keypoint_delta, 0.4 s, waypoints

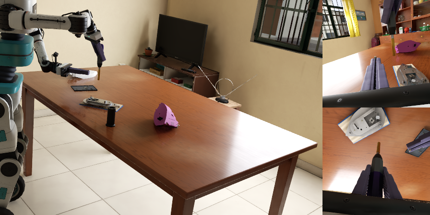R -286 472 2143, 35 89 29, -64 -1 77, 29. L -376 586 2218, 99 0 -16, -16 0 -99, 2. Base. Camera 726, 4 32 95, 99 -12 0

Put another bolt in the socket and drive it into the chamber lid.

R455466549494500506509500492 L500500500501499504499499496 B500500500
